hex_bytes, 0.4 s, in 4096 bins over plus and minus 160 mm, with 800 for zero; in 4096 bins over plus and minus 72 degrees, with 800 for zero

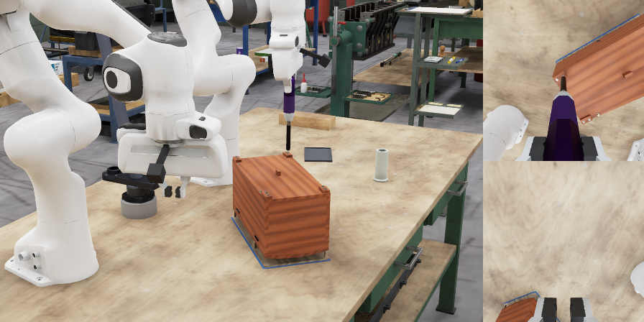R -129 457 1205, 0 100 0, -98 0 20, 11. L 123 389 1786, 4 100 0, -26 1 -96, 28. Camera 757, 0 32 95, 100 1 0

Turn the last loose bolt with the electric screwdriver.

800800800800800800DC38018047C5800800800C78
